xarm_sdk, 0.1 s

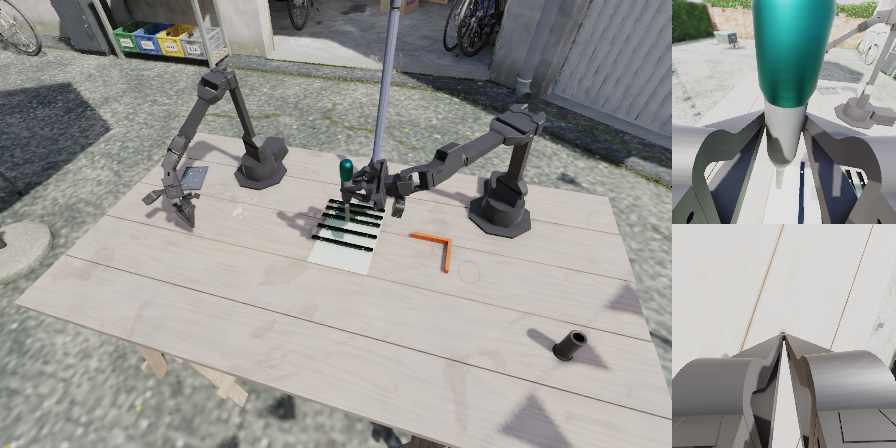R 448 -529 831, 44 38 -82, 74 37 57, 2. L 410 2 1087, 12 -96 -26, -99 -13 0, 29. Camera 1066 196 1683, -64 -22 -73, -29 96 -3
right.set_servo_cartesian([448.2, -529.5, 831.0, 145.3, -6.5, 121.3])
right.set_gripper_position(22)
left.set_servo_cartesian([409.5, 2.0, 1086.7, 178.9, -74.7, -81.6])
left.set_gripper_position(373)

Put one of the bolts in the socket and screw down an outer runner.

right.set_servo_cartesian([470.9, -489.8, 837.4, 142.2, -10.9, 120.6])
right.set_gripper_position(0)
left.set_gripper_position(244)
